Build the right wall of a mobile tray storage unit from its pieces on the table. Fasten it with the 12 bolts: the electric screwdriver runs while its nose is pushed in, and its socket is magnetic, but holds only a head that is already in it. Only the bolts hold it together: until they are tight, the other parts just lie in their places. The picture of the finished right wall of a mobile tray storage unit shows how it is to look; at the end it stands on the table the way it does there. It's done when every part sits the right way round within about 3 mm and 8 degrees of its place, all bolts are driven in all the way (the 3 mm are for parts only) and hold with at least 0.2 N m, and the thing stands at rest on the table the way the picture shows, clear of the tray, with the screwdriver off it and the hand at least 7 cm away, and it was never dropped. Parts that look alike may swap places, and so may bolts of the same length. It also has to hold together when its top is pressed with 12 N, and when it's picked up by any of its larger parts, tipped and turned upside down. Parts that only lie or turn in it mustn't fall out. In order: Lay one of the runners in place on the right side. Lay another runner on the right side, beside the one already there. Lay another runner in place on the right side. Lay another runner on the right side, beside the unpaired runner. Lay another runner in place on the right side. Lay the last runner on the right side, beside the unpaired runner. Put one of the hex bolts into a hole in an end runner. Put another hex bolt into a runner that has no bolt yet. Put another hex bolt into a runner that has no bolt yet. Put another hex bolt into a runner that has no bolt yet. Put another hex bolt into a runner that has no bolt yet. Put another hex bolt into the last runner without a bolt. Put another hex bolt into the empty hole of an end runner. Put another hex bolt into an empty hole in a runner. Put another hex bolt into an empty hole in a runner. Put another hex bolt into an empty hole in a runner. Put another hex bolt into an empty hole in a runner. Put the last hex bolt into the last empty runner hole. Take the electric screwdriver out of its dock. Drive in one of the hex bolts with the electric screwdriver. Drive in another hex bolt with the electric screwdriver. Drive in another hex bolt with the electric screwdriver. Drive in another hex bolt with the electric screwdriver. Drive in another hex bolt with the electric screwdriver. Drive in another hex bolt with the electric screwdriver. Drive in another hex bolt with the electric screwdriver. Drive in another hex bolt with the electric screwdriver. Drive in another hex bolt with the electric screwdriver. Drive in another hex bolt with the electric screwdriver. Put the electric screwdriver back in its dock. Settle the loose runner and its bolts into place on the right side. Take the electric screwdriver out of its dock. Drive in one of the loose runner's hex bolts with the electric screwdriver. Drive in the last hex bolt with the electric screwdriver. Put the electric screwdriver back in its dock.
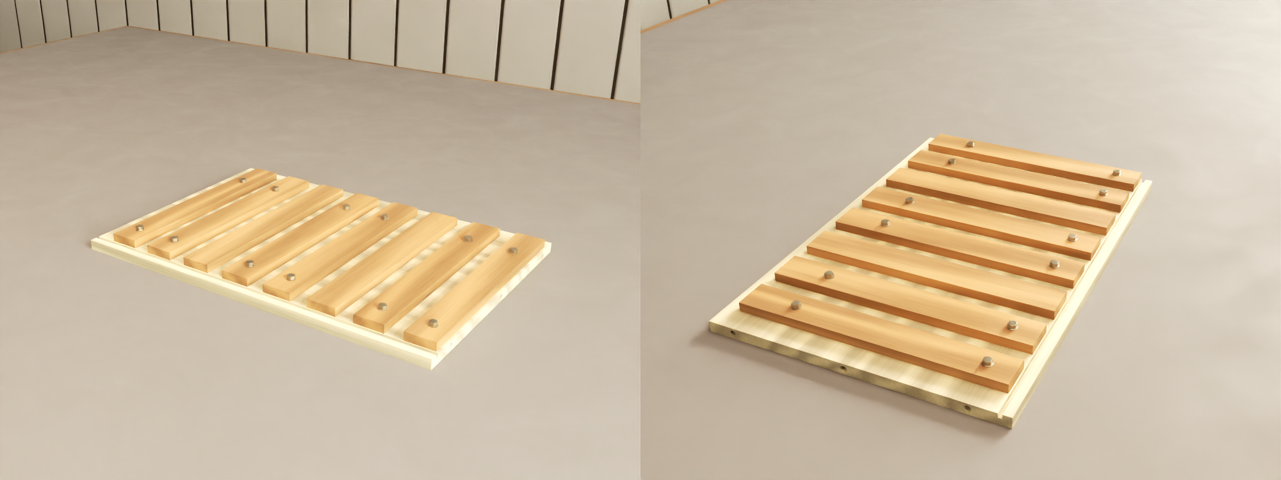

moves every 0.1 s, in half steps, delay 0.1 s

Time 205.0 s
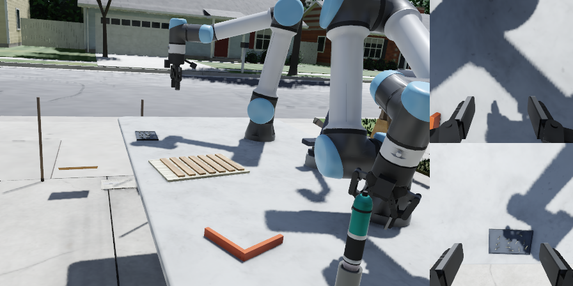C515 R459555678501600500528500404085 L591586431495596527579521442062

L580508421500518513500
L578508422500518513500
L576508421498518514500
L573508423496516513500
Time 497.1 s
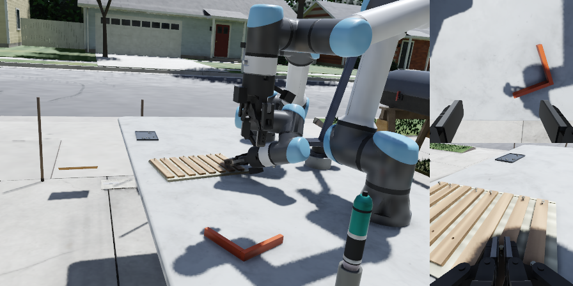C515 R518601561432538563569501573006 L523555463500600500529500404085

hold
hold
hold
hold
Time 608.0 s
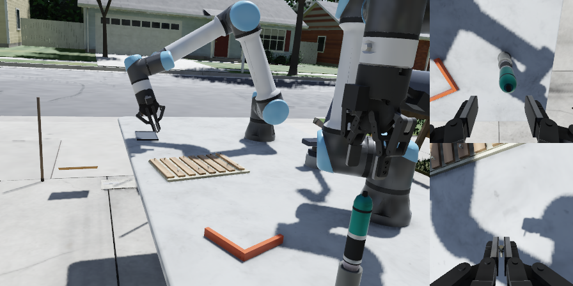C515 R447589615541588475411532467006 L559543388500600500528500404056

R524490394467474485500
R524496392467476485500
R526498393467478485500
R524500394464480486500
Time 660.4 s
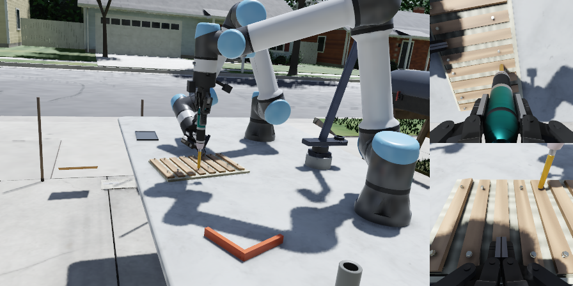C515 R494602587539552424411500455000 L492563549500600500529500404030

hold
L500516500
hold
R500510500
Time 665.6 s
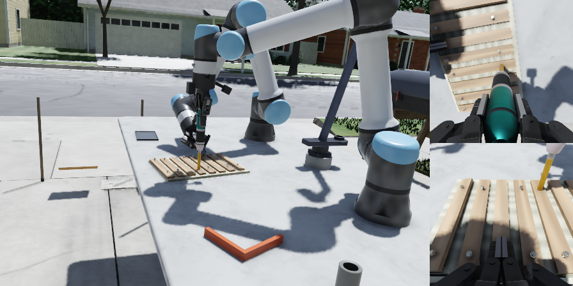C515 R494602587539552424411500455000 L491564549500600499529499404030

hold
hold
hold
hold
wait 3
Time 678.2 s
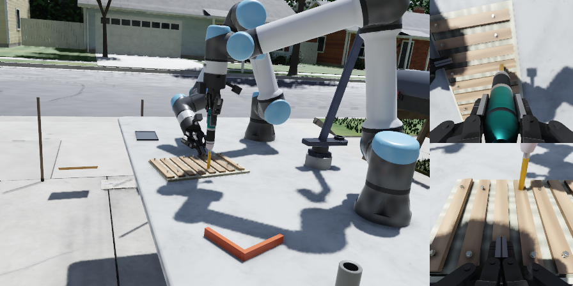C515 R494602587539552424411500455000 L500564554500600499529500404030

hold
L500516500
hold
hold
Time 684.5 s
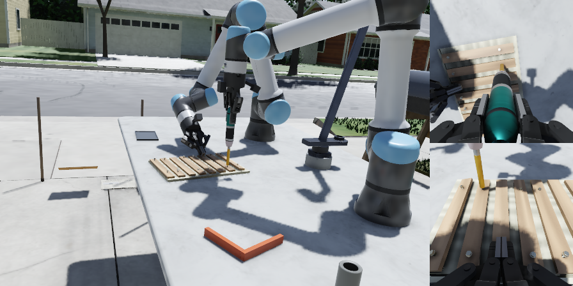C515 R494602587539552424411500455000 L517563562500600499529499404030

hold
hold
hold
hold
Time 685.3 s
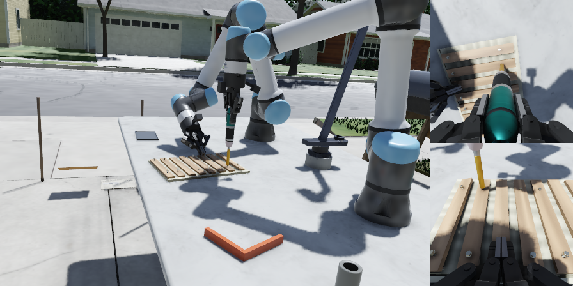C515 R494602587539552424411500455000 L517563562500600499529499404030

hold
L501514498
hold
hold
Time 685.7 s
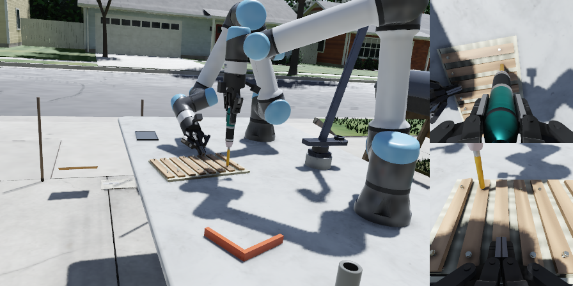C515 R494602587539552424411500455000 L517563562500600500529500404030

L502514501
hold
L502516501
hold
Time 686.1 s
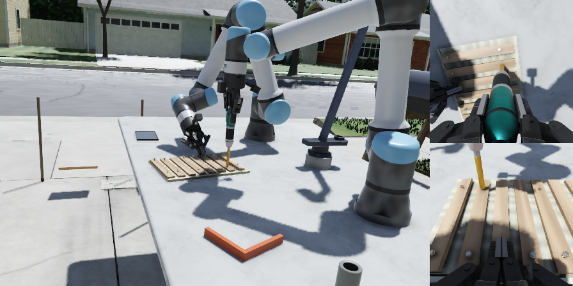C515 R494602587539552424411500455000 L517563562500600500529500404030

hold
L502514501
hold
hold
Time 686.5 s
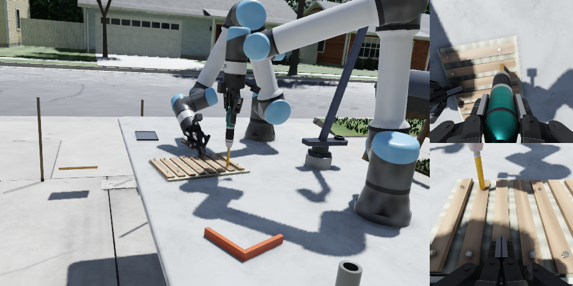C515 R494602587539552424411500455000 L517564562500600500529500404030

hold
L500514500
hold
L503516499
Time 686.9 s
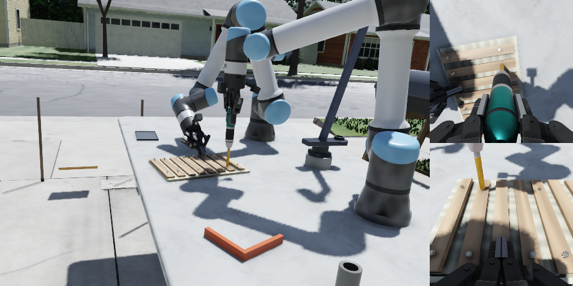C515 R494602587539552424411500455000 L517564562500600499529500404030

hold
L502514501
hold
hold
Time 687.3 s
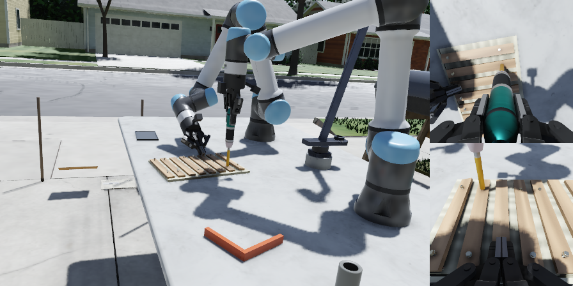C515 R494602587539552424411500455000 L517564562500600500529500404030

hold
L500516500
hold
hold
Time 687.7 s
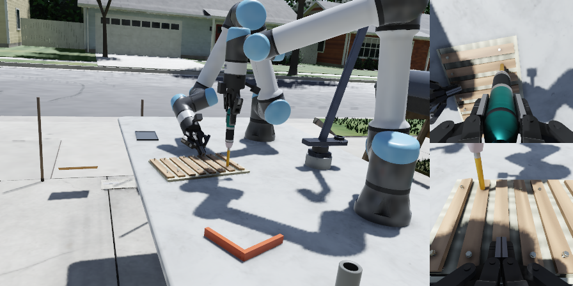C515 R494602587539552424411500455000 L517564562500600499529500404030

L503514499
hold
L502514501
hold
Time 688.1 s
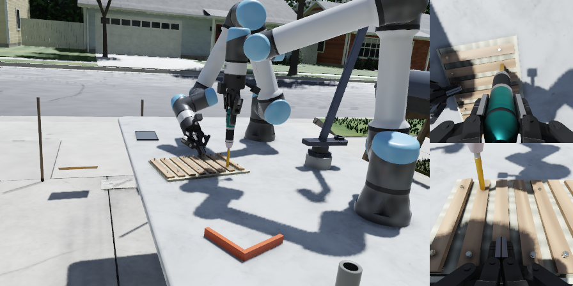C515 R494602587539552424411500455000 L517564562500600500529500404030

L502516501
hold
hold
hold
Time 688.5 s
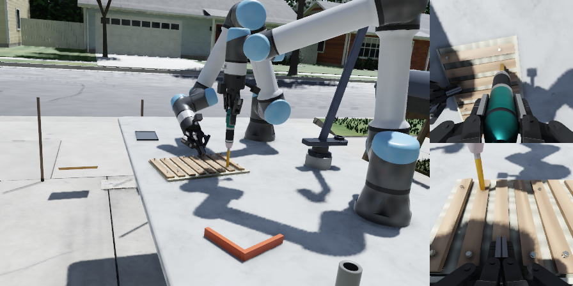C515 R494602587539552424411500455000 L517564562500600500529500404030

hold
hold
hold
hold
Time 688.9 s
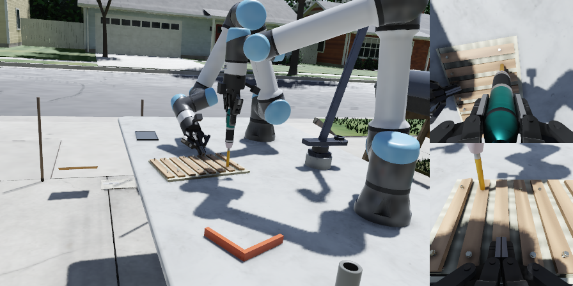C515 R494602587539552424411500455000 L517564562500600500529500404030

hold
hold
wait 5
L502508501
L502502501
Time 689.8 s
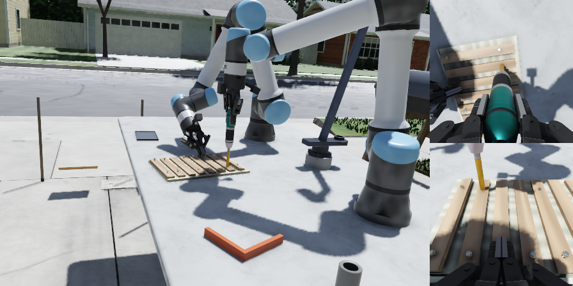C515 R494602587539552424411500455000 L517564562500600500529500404030

L500496500
L500490500
L502484501
L504476501
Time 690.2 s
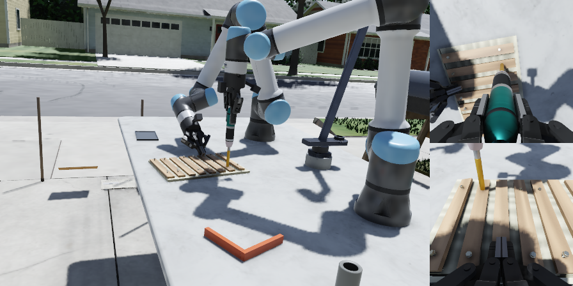C515 R494602587539552424411500455000 L517563562500600500529500404030

L509476505
L518484508
L525492512
L531498514
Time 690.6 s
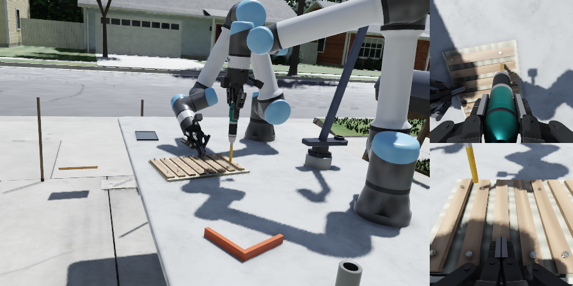C515 R494602587539552424411500455000 L520559563500600500529500404030

R500510500 L527500513
L520500509
L513500506
L507498504
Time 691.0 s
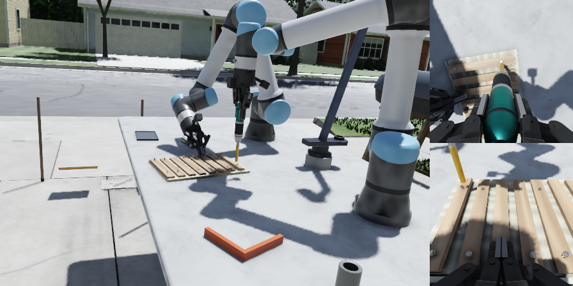C515 R494602587539552424411500455000 L525559566500600500529500404030

R500512500
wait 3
L500500500
hold
hold
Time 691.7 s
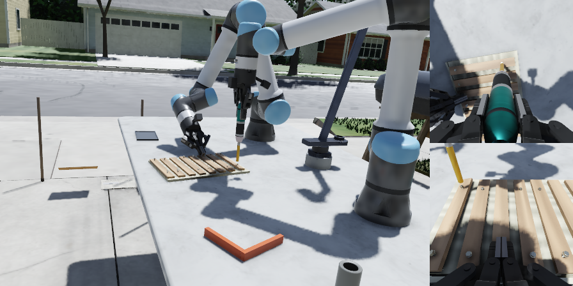C515 R494602587539552424411500455000 L526559566500600500529500404030

hold
hold
hold
hold
hold
hold
hold
hold
hold
hold
R500510500
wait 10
L500504500
L500510500
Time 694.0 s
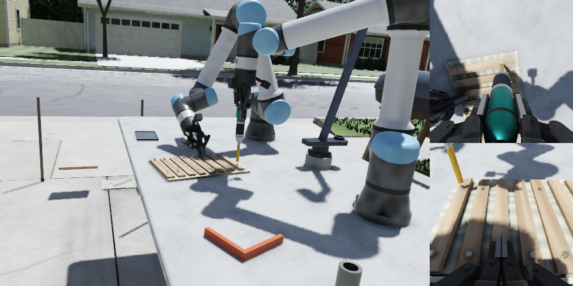C515 R494602587539552424411500455000 L526559566500600500529500404030

L500514500
L500516500
L500516500
L500518500
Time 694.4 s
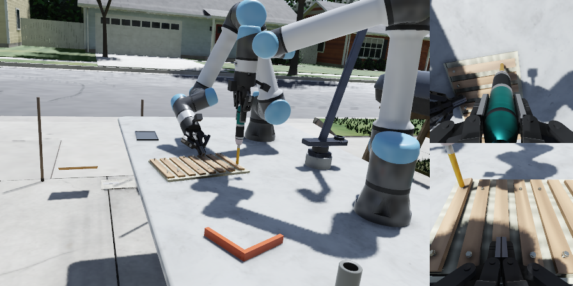C515 R494602587539552424411500455000 L526562566500600500529500404030

L500516500
L500516500
R500512500
hold
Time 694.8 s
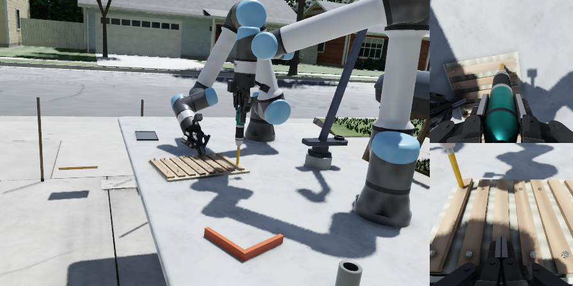C515 R494602587539552424411500455000 L526563566501600500529500404030

hold
L503514499
hold
hold
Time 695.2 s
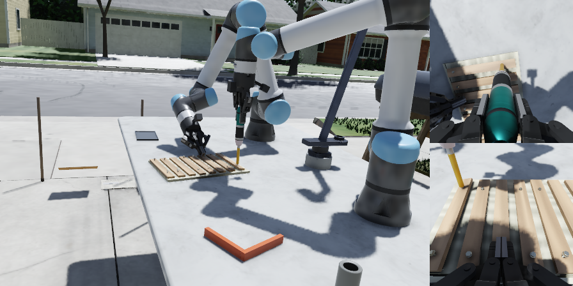C515 R494602587539552424411500455000 L526563566500600500529500404030

L500514500
hold
hold
L500516500
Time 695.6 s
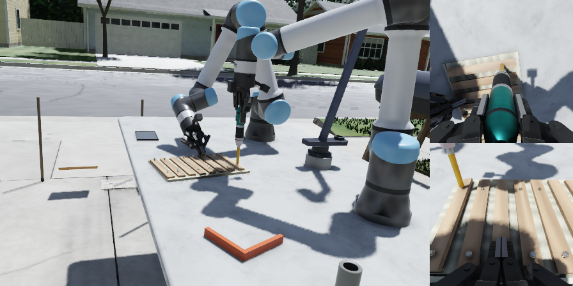C515 R494602587539552424411500455000 L526563566500600500529500404030

hold
L501514498
L501514498
hold
hold
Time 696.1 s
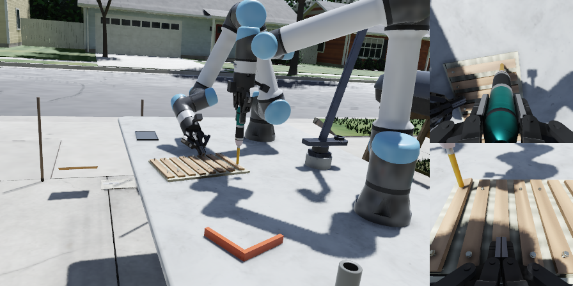C515 R494602587539552424411500455000 L526563566501600500529500404030

hold
hold
hold
hold
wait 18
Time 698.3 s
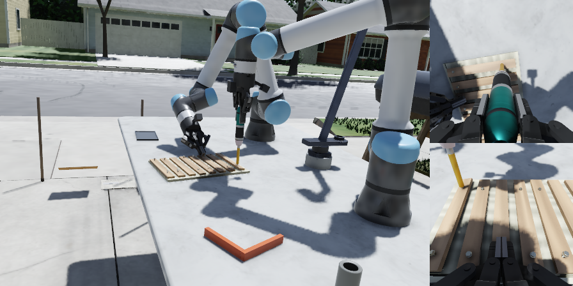C515 R494602587539552424411500455000 L526563566501600500529500404030

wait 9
L500516500
hold
hold
hold
hold
hold
L501512498
L501506498
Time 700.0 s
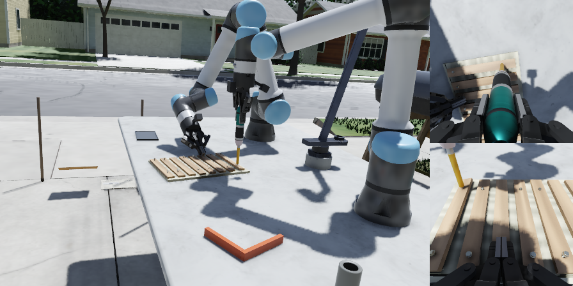C515 R494602587539552424411500455000 L526563566501600500529500404030

L501498498
L500492500
L500486500
L502480501
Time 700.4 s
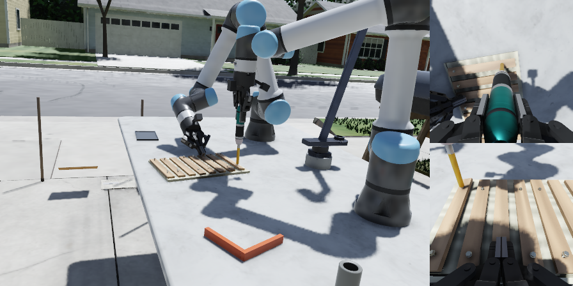C515 R494602587539552424411500455000 L525562566500600500529500404030

hold
L500496500
L500502500
hold
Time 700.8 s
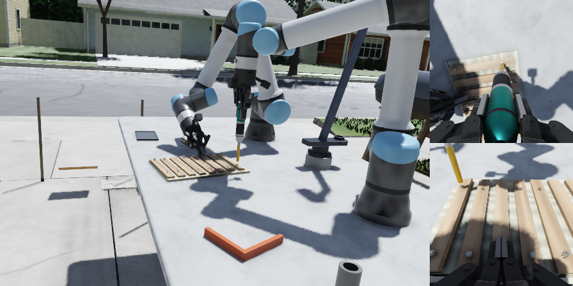C515 R494602587539552424411500455000 L526559566500600500529500404030

hold
hold
hold
hold
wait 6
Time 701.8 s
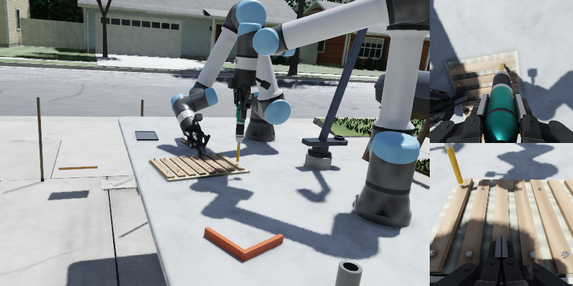C515 R494602587539552424411500455000 L526560566500600500529500404030

hold
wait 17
L498504499
L498512499
L498516499
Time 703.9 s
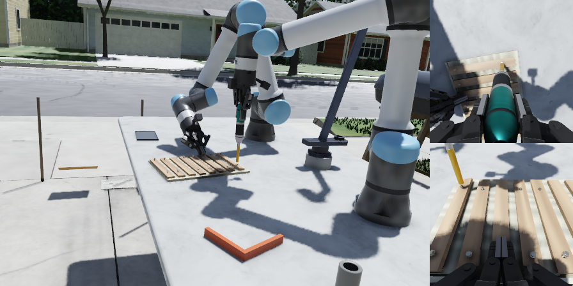C515 R494602587539552424411500455000 L526560566500600500529500404030

L500516500
L500516500
L500518500
hold
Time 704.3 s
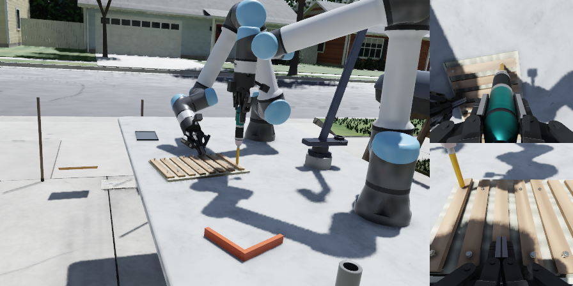C515 R494602587539552424411500455000 L525563566500600500529500404030

hold
hold
L500516500
hold
L501514498
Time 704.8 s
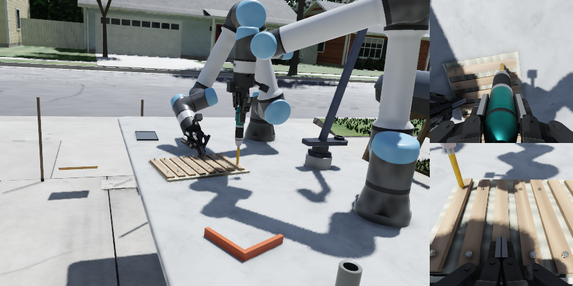C515 R494602587539552424411500455000 L525563566501600500529500404030

hold
hold
R502510501
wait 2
R500512500
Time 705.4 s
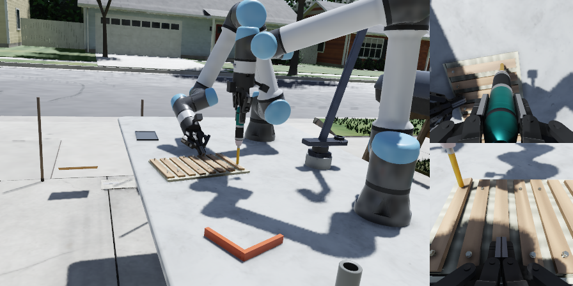C515 R494602587539552424411500455000 L525563566501600500529500404030

hold
hold
hold
hold
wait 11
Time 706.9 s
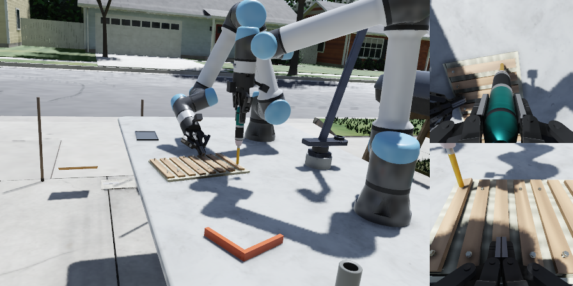C515 R494602587539552424411500455000 L525563566501600500529500404030

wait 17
L502516501
hold
L500514500
L501514498
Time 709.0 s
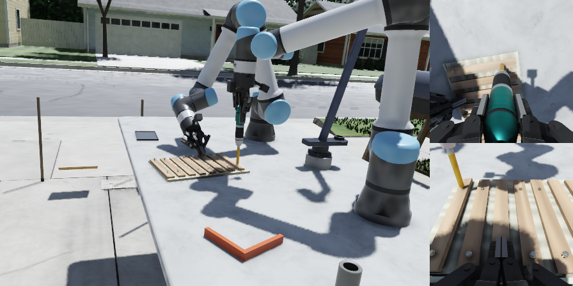C515 R494602587539552424411500455000 L525563566501600500529500404030

hold
hold
hold
hold
hold
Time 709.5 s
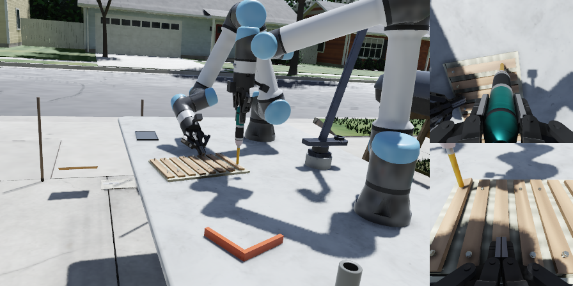C515 R494602587539552424411500455000 L525563566501600500529500404030

hold
hold
hold
hold
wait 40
